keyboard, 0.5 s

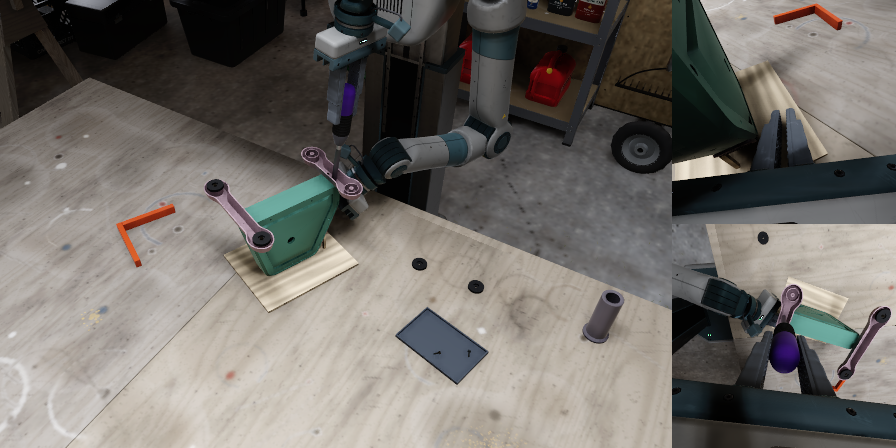R 14 632 938, -10 100 2, -70 -6 -72, 33. L -87 954 966, -79 56 -24, -29 0 96, 8. Base. Camera 976, 0 70 72, 100 0 0

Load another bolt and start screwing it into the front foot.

R> d2 f1 w6 k2 x32
